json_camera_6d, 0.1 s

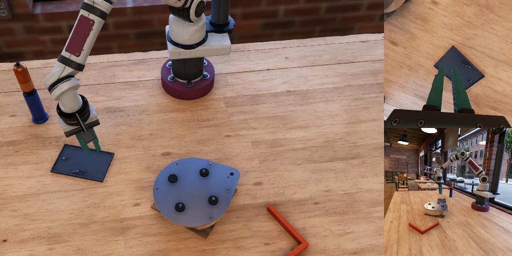R -250 50 1062, 6 58 82, -90 38 -20, 14. Camera 954, 0 -64 -77
{"arm": {"position": [-0.250, 0.050, 1.062], "rotation": [0.422, 0.725, -0.544, -0.905, 0.378, -0.197], "gripper": 0.014}}

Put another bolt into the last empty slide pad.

{"arm": {"position": [-0.283, 0.043, 1.073], "rotation": [0.073, 0.814, -0.576, -0.995, 0.103, 0.019], "gripper": 0.014}}
